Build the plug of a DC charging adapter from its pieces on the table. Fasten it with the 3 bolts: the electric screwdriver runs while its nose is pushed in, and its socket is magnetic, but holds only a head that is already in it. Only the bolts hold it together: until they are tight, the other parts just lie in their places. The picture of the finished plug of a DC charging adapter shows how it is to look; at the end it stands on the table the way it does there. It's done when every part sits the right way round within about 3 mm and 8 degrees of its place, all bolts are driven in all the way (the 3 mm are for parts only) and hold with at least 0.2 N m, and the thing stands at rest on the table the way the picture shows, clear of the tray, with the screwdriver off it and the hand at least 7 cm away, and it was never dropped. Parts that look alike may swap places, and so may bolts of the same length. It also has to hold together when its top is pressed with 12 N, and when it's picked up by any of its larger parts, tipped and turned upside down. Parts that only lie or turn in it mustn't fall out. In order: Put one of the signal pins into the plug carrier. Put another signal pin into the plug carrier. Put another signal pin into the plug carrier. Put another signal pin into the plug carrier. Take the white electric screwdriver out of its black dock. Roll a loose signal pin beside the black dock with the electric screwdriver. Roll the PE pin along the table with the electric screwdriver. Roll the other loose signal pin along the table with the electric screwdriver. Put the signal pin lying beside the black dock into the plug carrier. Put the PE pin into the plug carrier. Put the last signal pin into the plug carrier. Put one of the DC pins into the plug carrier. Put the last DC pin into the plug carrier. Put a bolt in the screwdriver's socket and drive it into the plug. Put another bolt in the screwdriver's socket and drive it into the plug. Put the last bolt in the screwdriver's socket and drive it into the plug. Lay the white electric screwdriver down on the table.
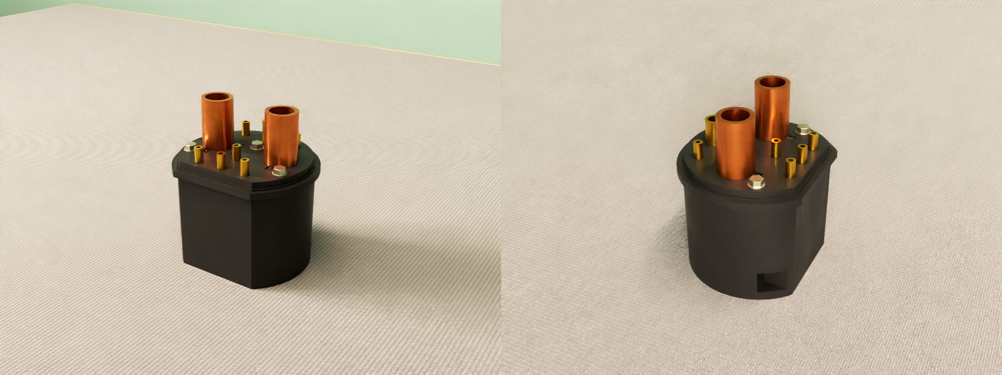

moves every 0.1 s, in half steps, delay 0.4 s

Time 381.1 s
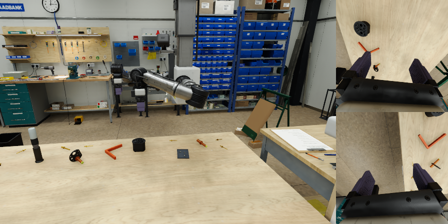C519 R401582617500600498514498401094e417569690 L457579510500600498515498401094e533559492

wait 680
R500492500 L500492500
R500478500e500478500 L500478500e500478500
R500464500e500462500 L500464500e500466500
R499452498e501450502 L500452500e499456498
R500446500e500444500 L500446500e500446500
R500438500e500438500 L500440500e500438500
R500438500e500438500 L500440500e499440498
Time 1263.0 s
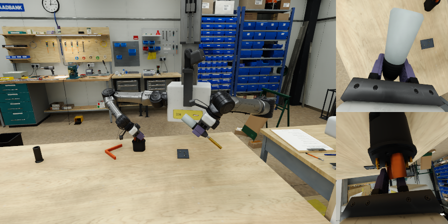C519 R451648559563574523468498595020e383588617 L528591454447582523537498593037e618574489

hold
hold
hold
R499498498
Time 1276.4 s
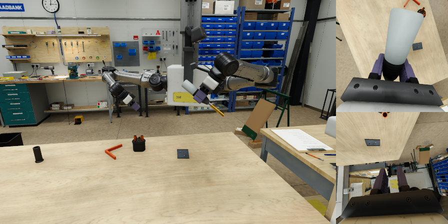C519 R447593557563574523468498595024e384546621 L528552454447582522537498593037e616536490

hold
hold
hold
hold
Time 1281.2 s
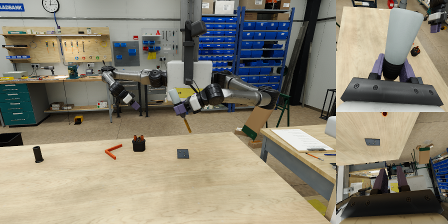C519 R447593557564574523468498595024e384545621 L504570466411540521523498597037e619563489

L465578520504494523500
L467572519503494521500
L472562516502494520500
L481544511501496513500
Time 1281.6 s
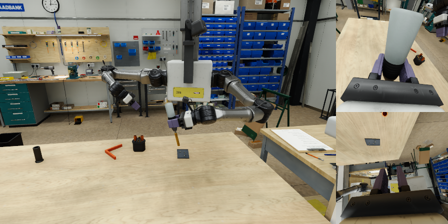C519 R447593557564574523468498595024e384544621 L496587470404523518518499598037e616582493

L488526507502496508500
hold
L500502500500500500500
hold
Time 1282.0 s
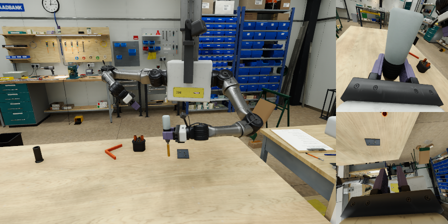C519 R447593557563574523468498595024e384544621 L489603474401506514514499599037e609604502

hold
hold
hold
R501500497 L499498498
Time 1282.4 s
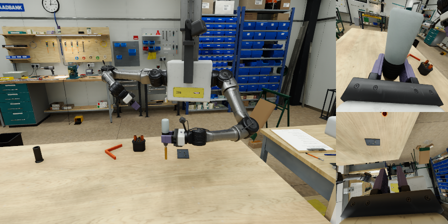C519 R447593557564574523468498595024e384544621 L488607475401503512512499599037e607608505

R501502493
R500504484501500502500
R500506475
R501508465502502503500
R503510457503504505500
R506510449503504505500 L500498500
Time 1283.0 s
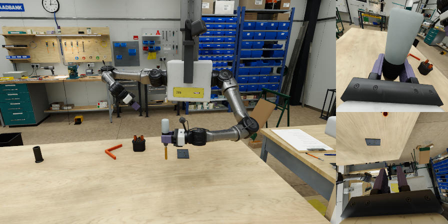C519 R447593556563574523468498595024e383544620 L488607475401503513513499599037e607608505

R510510440501504506500
R512510431502504508500e498540423
R517508424504504511500
R522504417503506514500e509530401
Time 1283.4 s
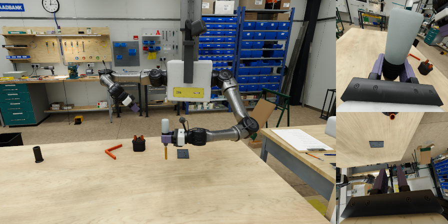C519 R447595548562575524470495595024e382550613 L488607475401503512512499599037e607608505

R530502414503506514500
R537496411503506517500e523514389
R542492408502508520500
R547486407501508522500e539496385
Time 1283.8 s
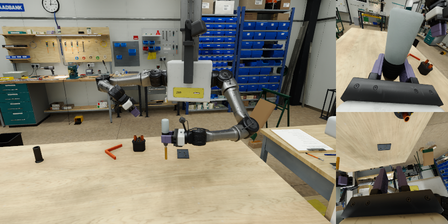C519 R450597533557579524473490596024e381559596 L488607475401503513512499599037e607608505

R553482411499508523500
R555478414496510525500e551478391
R560476418497512527500
R561470425494512526500e563462403
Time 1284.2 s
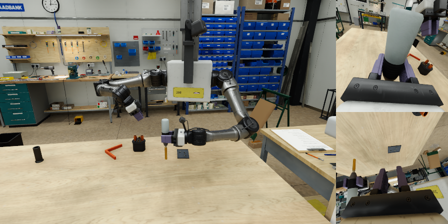C519 R458596513547585523480485597024e386562572 L488607475401503513512499599037e607608505

R562466431491512525500
R557466438491512525500
R555466446490510524500e564456434
R554468454489510522500 Le500496500
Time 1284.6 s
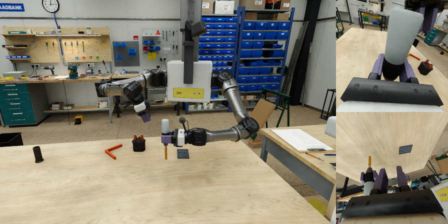C519 R470591495532593519490483598024e397559548 L488607475401503513512499599037e607609505

R549470461488510520500e557458454
R542476469489510518500
R534474474490508515500
R526484481492506511500
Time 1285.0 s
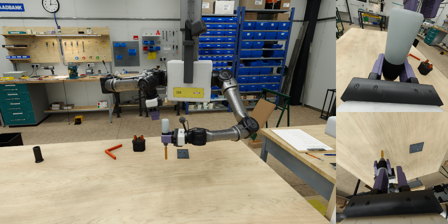C519 R483584482515598511501489599024e411550531 L488607475401503513513499599037e607608505

R518486488494506506500
R510492494497502504500
R503498496
R501500497500500500500
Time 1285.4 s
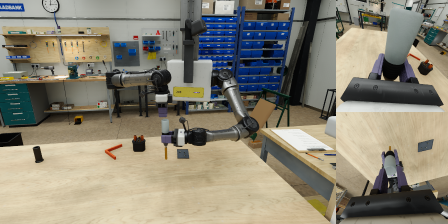C519 R491579475503600503509496600024e422542523 L488607475401503513513499599037e607608505

R500500500
hold
hold
hold
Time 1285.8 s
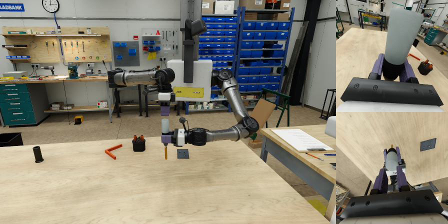C519 R493577474501600502511498599024e426540520 L488607475401503513513499599037e607608505

hold
B497499500
B487496500
B474492500
B461487500
B451483500
B445481500
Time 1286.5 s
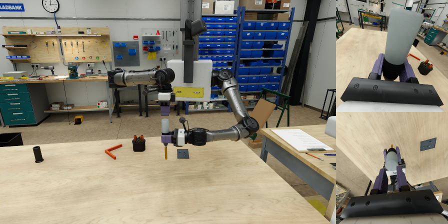C519 R493577474501600501511498599024e425540521 L488607475401503513512499599037e607608506

B443480500
B444481500
B450483500
B459486500
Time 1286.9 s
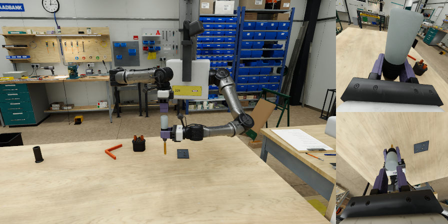C519 R491577490501600502511498599024e423540537 L486607491401503513513499599037e605608522

B470490500
B483494500
hold
hold
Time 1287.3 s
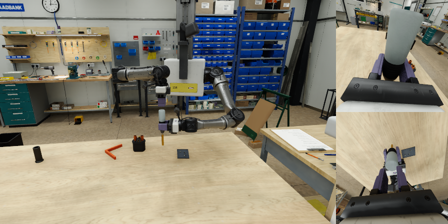C519 R487578516501600502511498599024e420540562 L482607517401503513513499599037e601608547

hold
hold
hold
R500500500
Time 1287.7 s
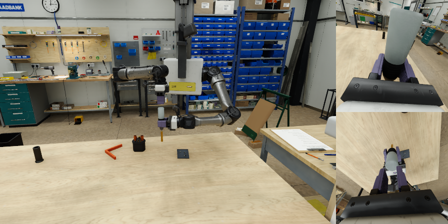C519 R486578525501600502511498599024e419540571 L481607526401503512512499599037e600608556

hold
hold
hold
hold
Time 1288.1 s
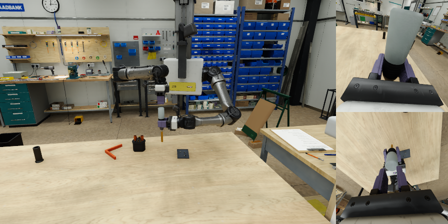C519 R486577524501600502511498599024e419540571 L481607525401503513512499599037e600608555

hold
hold
hold
hold
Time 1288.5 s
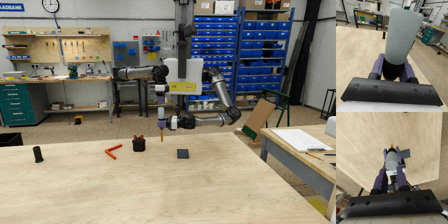C519 R486577524501600502511498599024e419540571 L481607525401503513513499599037e600608555

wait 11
R500502500500500500528
R498510501
R496520500
R496532500
R496542500
R497546499
R500548500
R502548499
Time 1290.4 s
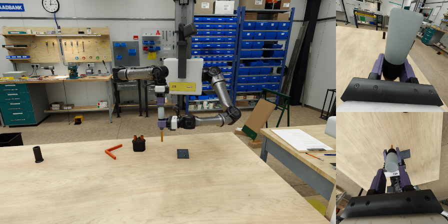C519 R486580524501600502511498599038e418541571 L481607525401503513513499599037e600608556

R502544499
R499534498
R499522498
hold
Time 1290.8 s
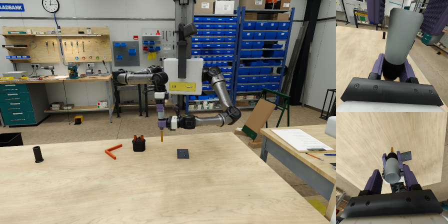C519 R485589524501600502511498599052e418547571 L481607525401503513512499599037e600608556

R500502500
R500500500498500501460
R500500500500500500460
R500500500500500500460
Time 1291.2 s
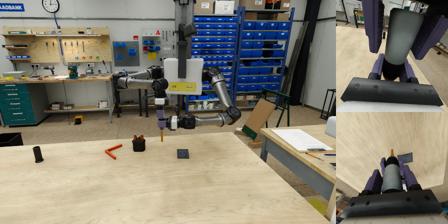C519 R485597524501600502511498599052e418551571 L481607525401503513512499599037e600608556

R500500500500500500460
R500500500500500500462
hold
hold
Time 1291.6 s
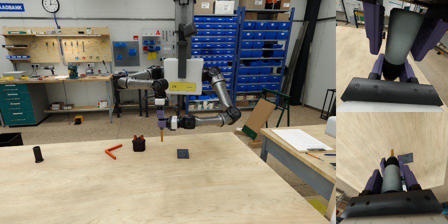C519 R486597524501600501511499599047e418551571 L481607525401503513512499599037e600608556

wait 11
L500500500500500500519
hold
hold
R499498498
hold
hold
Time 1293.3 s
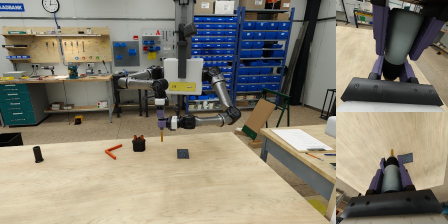C519 R486597524501600501511498599037e418551571 L481607525401503513512499599037e600608556

hold
hold
hold
hold
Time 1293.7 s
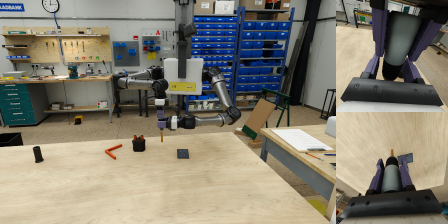C519 R485597524501600501511498599037e418552571 L481607525401503513513499599056e600608556

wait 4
L502500499
L512498498
L529498495
L556500494
L578500493
L586500491
L581500489
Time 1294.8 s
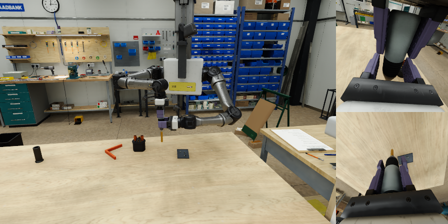C519 R485597524501600501511499599037e417552571 L483607525401503512512499599056e601608556

L558500493
L535500497
L515500498
hold
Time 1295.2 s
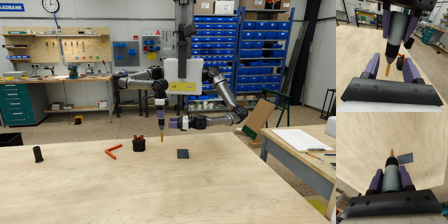C519 R486597524501600501511499599037e417552571 L499607523401503512512499599056e613607560

hold
hold
hold
hold
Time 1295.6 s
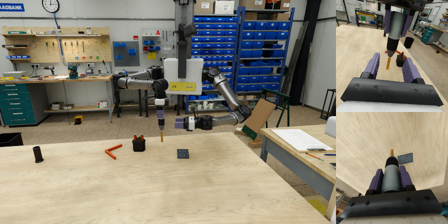C519 R485597524501600501511499599037e417552571 L506607522401503512512499599056e620607563

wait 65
R500492500e500488500 L500494500
R500480500 L500482500
R499462498e500460500 L499466498e501464497
R499448498e500446500 L499454498e499450498
R501436497e500438500 L499444498e499440503
R500442500e500444500 L500446500e497440504
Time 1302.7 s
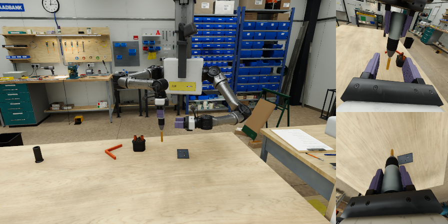C519 R485596524501600501511498599037e417551571 L506606522401503513513499599056e620607563

R500448500e500450500 L500450500e497444506
R500458500e500460500 L502460499e495454507
R500474500 L499476498e493468508
R500490500
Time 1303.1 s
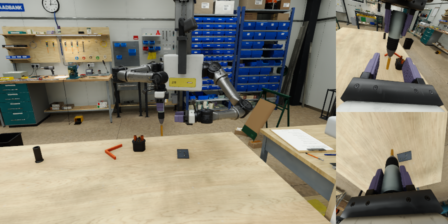C519 R485585524501600501511499599037e417541571 L506595522401503513513499599056e620598562

hold
hold
hold
hold
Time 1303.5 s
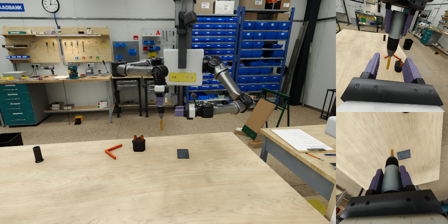C519 R485578524501600501511499599037e417532571 L506588522401503512512499599056e620588562

L500498500
hold
B496499494
B488496480
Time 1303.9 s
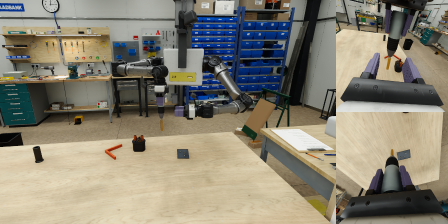C519 R485578524501600501511499599037e417531571 L506588522401503512512499599056e619588562

B477492463
B468488449
B461485439
B459482434
B462480435
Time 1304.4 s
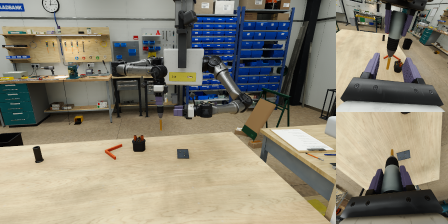C519 R483578527501600501513499599037e415531576 L503588524401503515515499599056e617588562

B467480441
B474483452
B482488467
B492494485
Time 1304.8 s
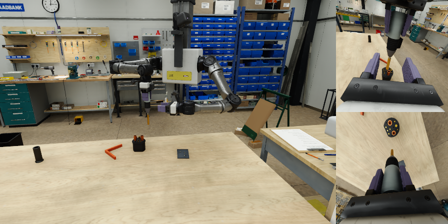C519 R460578554501600501530499595037e402531613 L479588548405503532532499595056e598588565

hold
hold
hold
hold
